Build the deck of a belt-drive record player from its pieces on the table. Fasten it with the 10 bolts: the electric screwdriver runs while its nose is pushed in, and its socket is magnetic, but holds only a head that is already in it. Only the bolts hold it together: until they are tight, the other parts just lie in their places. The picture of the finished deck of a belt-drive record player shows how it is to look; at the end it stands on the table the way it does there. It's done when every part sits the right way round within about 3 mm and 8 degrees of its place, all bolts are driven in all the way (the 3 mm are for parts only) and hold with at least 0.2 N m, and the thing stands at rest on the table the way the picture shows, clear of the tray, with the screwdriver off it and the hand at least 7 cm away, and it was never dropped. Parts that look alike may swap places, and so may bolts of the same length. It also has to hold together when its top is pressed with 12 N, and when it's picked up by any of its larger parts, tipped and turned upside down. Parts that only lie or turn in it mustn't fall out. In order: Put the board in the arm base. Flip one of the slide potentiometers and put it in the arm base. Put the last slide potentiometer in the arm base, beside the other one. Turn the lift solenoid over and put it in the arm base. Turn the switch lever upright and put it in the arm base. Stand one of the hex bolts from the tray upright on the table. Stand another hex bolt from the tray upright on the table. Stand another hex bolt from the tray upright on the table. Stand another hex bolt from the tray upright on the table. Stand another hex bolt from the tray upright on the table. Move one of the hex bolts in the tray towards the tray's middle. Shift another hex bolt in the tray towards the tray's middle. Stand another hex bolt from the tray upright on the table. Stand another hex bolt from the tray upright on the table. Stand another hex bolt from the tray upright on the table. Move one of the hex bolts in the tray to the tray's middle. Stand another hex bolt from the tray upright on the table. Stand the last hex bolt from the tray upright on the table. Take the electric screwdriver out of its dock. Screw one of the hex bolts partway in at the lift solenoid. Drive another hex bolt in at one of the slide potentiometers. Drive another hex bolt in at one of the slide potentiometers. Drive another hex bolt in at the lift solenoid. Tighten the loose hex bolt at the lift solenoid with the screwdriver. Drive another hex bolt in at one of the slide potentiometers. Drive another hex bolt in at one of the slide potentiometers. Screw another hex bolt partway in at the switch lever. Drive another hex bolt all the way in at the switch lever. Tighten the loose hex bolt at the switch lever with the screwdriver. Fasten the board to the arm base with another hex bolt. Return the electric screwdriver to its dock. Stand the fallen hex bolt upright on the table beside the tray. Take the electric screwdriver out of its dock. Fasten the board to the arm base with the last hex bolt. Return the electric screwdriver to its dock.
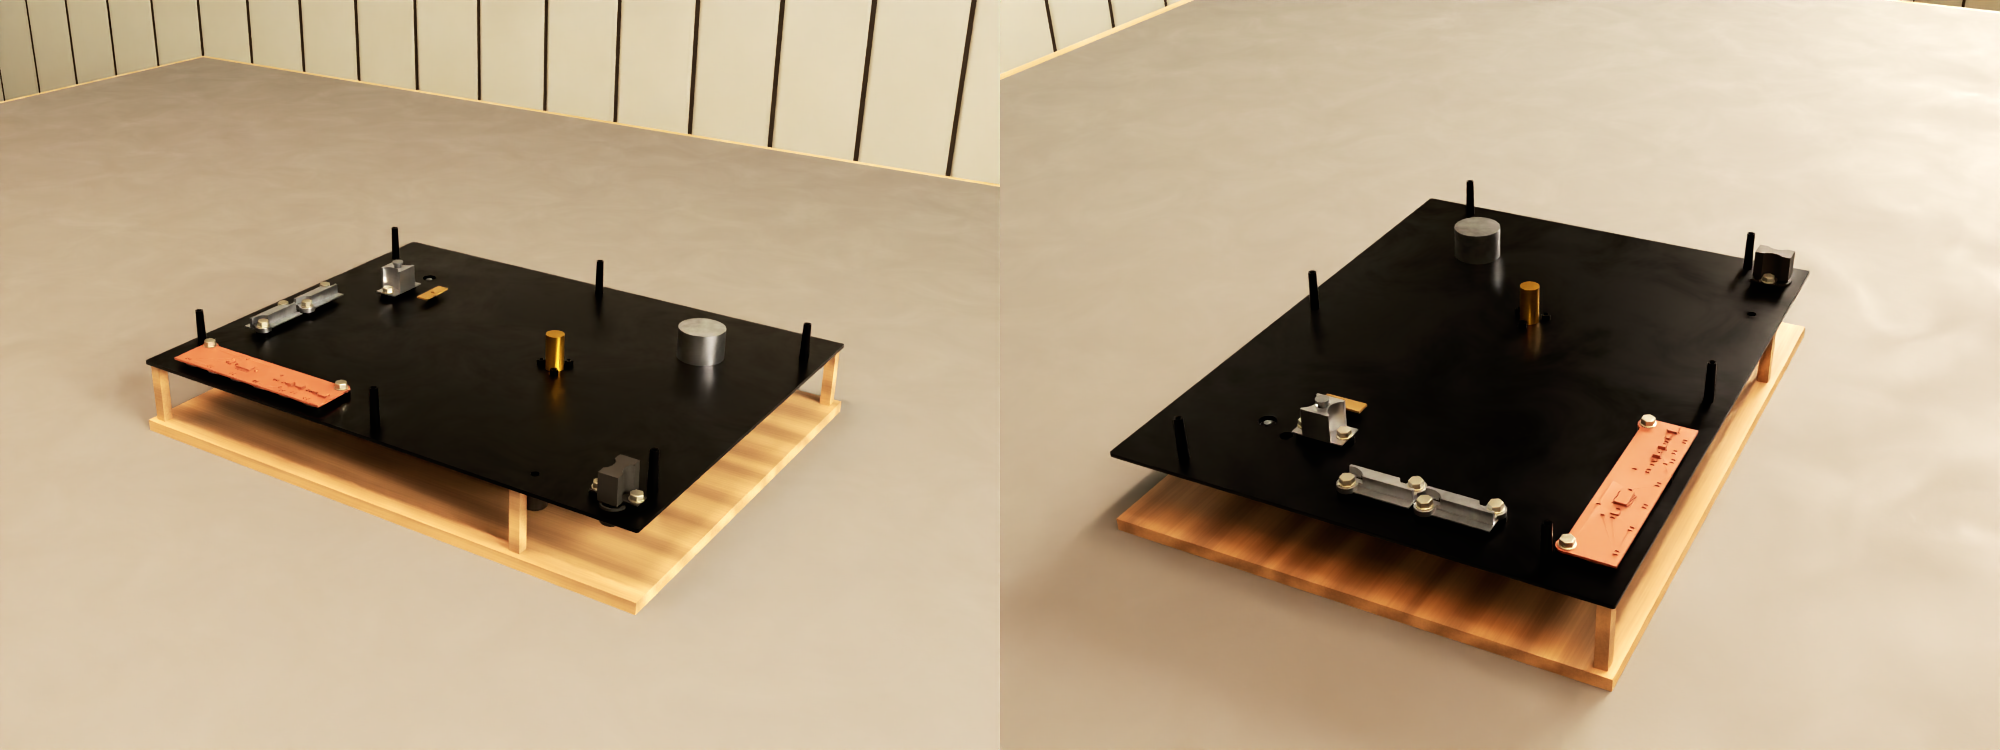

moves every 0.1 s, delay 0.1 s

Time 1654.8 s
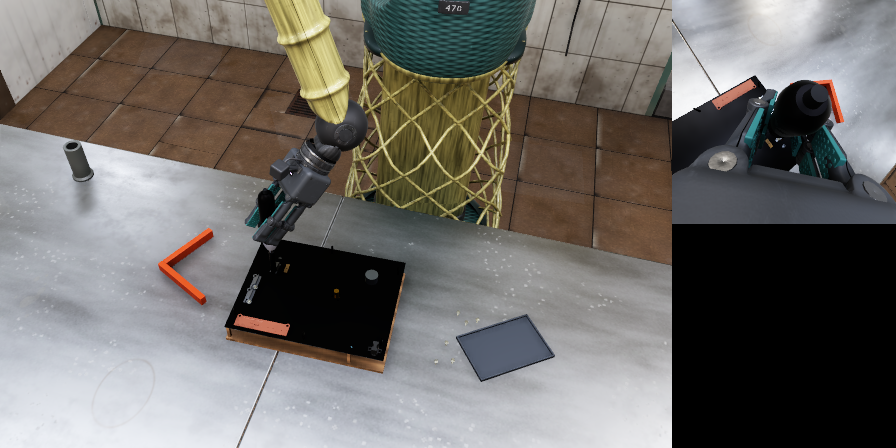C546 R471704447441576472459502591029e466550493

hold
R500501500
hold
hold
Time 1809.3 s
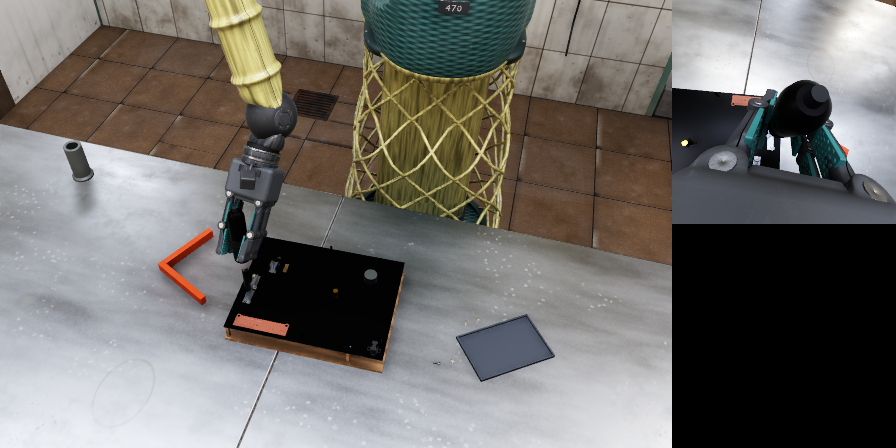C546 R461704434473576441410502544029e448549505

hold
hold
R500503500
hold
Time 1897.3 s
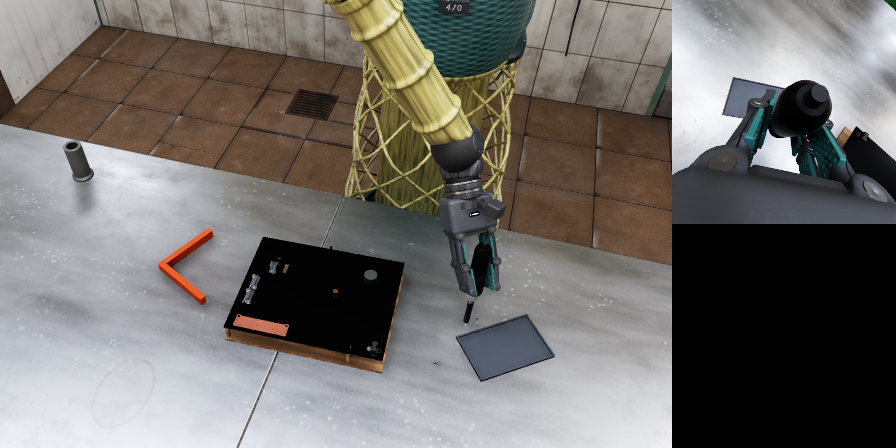C546 R563711421517576438403502475029e488568474

R500492501500498500500
R501496500500495500500
R501498500500492500500
R501497499500489500500
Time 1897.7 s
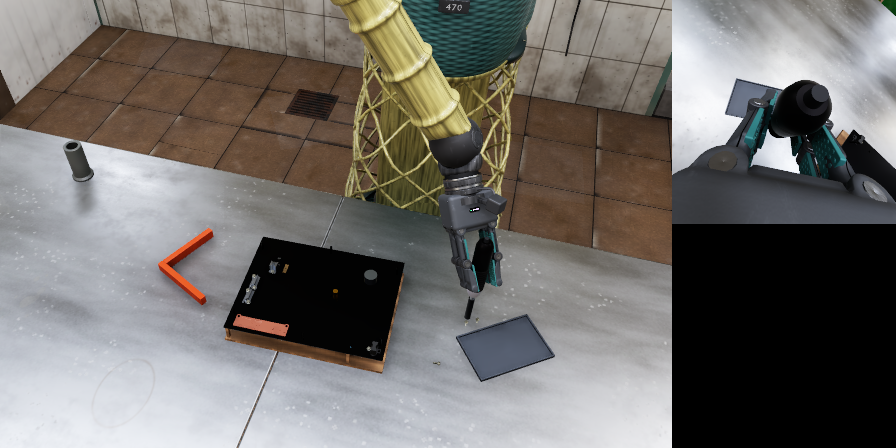C546 R563709421520576438404502471029e487565476

R501497500500487500500
R500497500500487500500
R500498500500490500500
R500498500500492500500
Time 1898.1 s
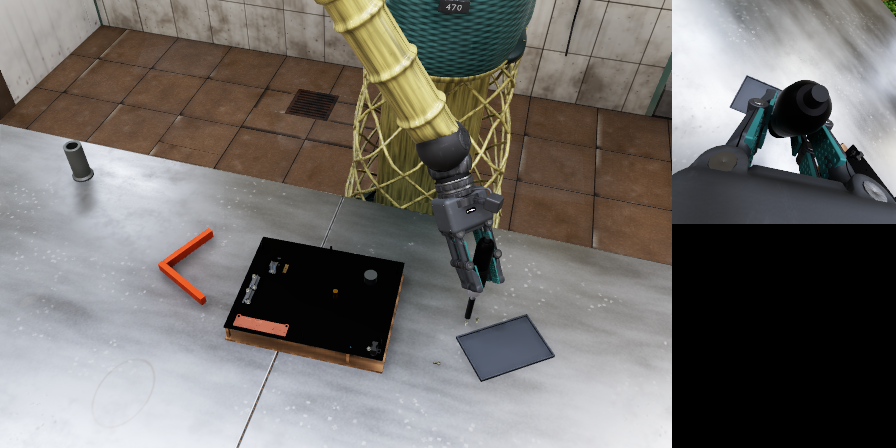C546 R563708421531576443411501454029e481565477

R501498501500494500500
R501498501500496500500
R500499500500498500500
R500499500
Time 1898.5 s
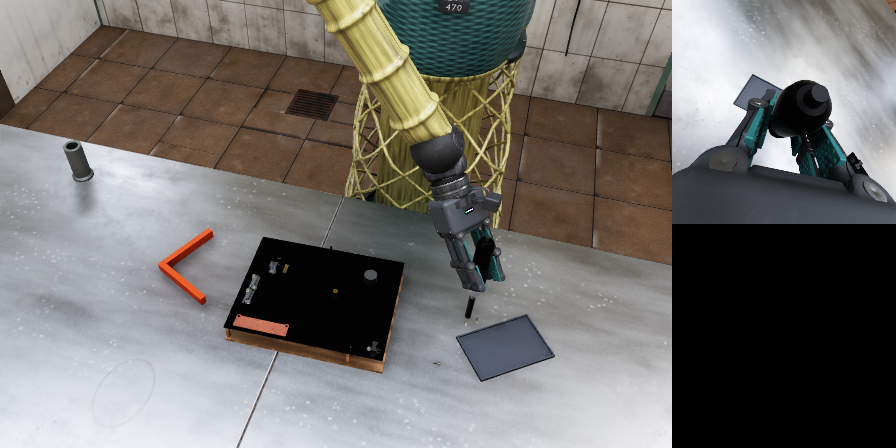C546 R564708421535576446415501447029e479565478

hold
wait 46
R500500501
R500502502
R500504502
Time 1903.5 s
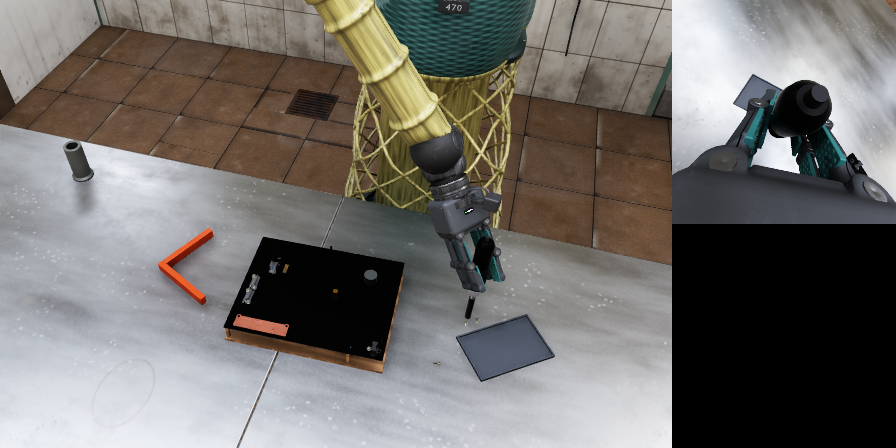C546 R564708421535576446415501447029e478565478

R500505501
R500505500
R500504500
R499502500
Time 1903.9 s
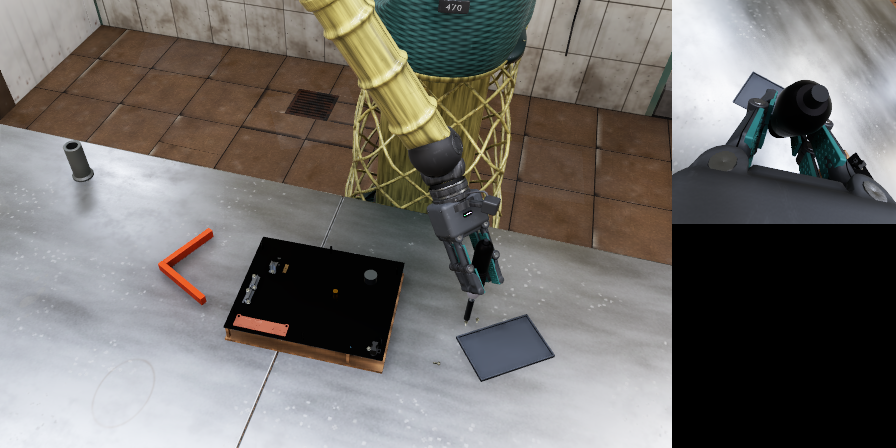C546 R564710422535576446415501447029e478568477

R500501500
R500501500
hold
hold
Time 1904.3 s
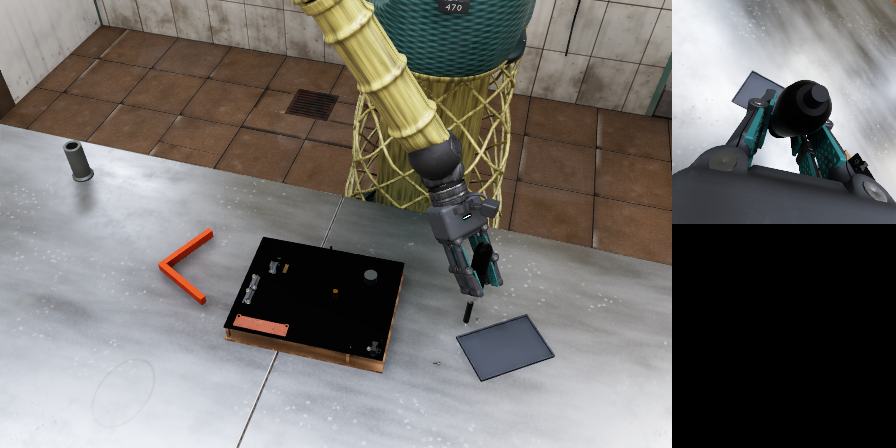C546 R563711421535576446415501447029e478569476

hold
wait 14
R501499502
hold
hold
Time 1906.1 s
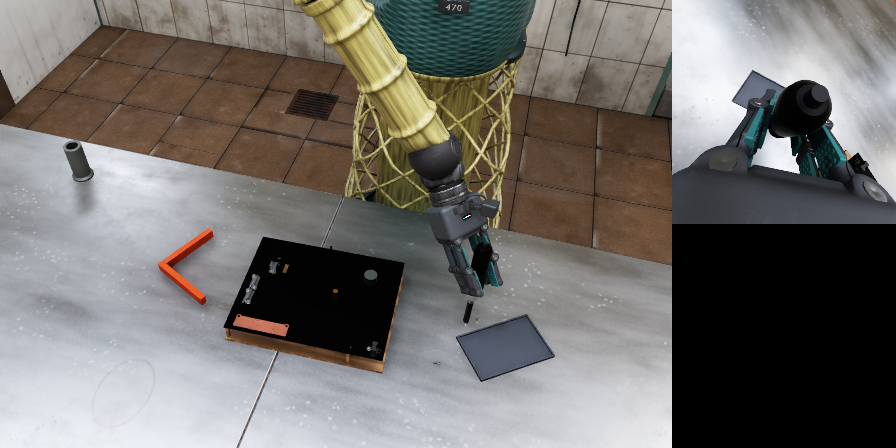C546 R564711422535576446415501447029e478569476

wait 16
R500499500
Re495503500
R500500500
hold
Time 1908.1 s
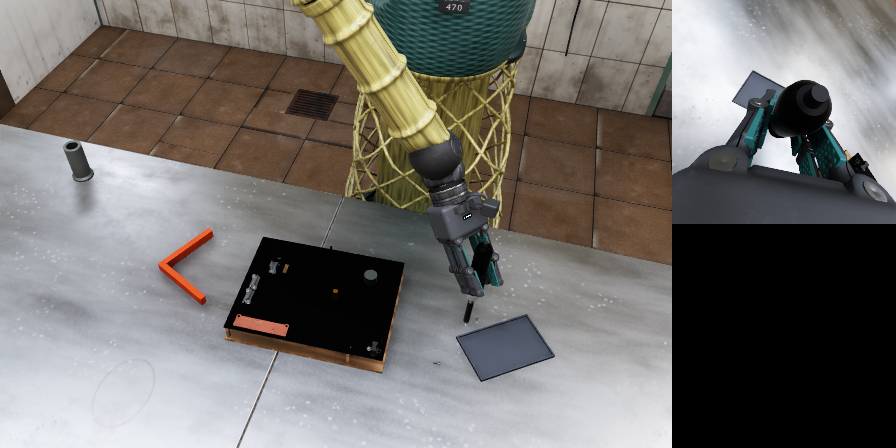C546 R564711422535576446415501447029e477569476

hold
hold
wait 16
R500500501
hold
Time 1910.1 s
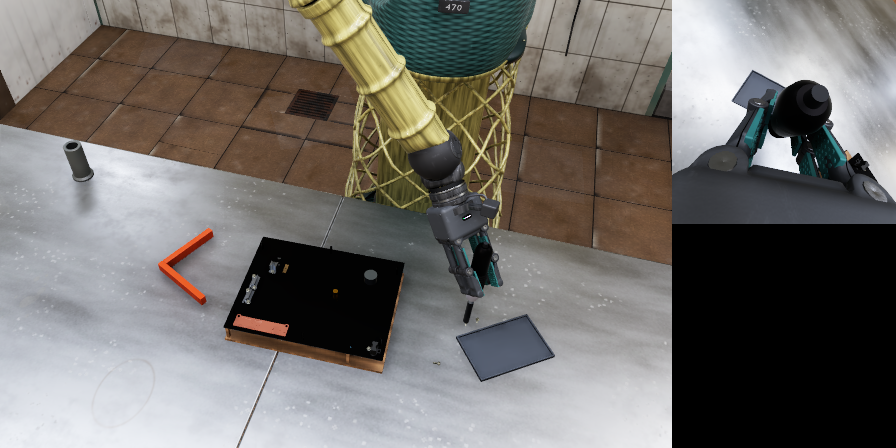C546 R564712422535576446415501447029e477570476

R500500501
hold
hold
hold
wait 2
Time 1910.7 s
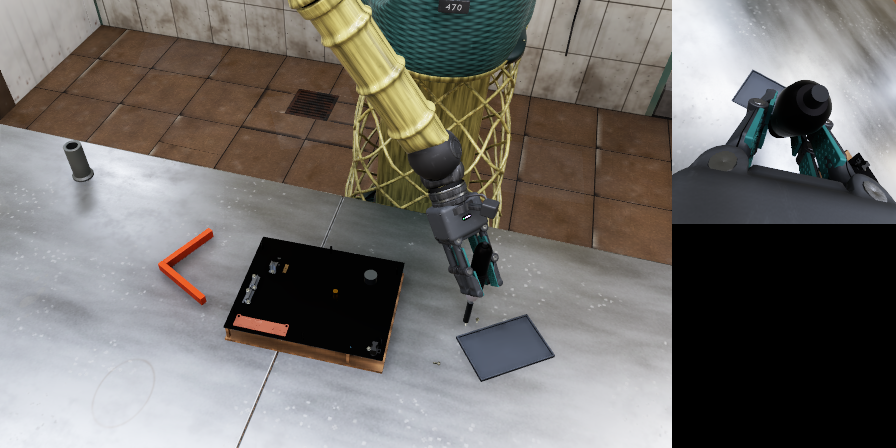C546 R564712422535576446415501447029e476570476

hold
hold
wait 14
R500499500
R500496500
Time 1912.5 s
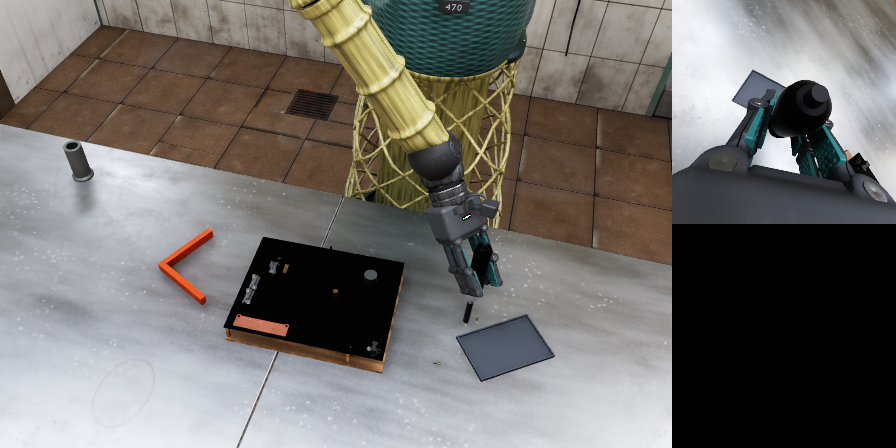C546 R564712422535576446415501447029e476570476

R500493500
R501491501
R501491500500501500500
R500494499500503500500
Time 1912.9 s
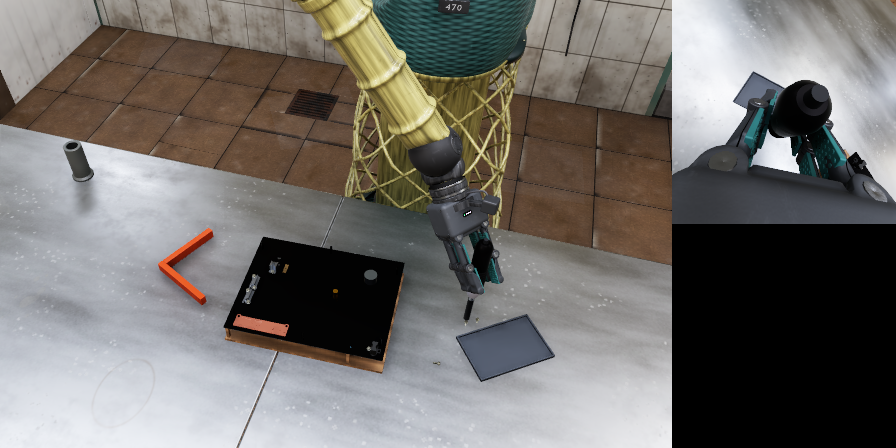C546 R564709422535576446415501447029e477568477

R499497499500506500500
R499498500500510500500
R500498499500512500500
R500498499500513500500
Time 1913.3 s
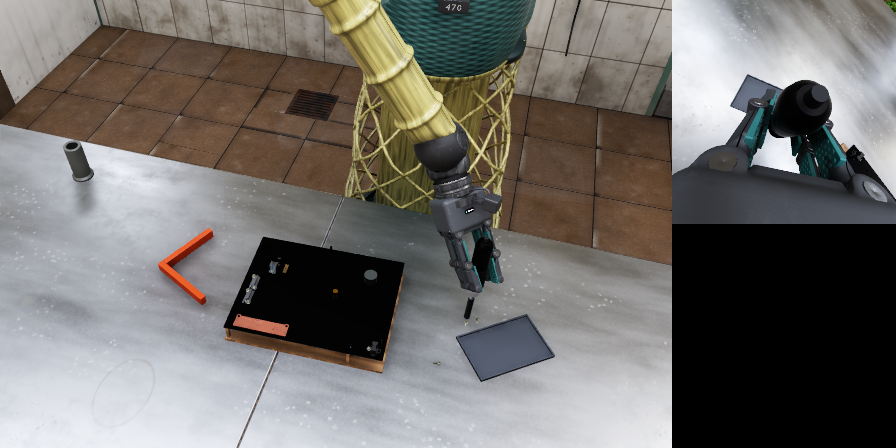C546 R563708421529576442410502457029e480566477

R500498500500512500500
R500498500500510500500
R500498500500507500500
R501498500500505500500
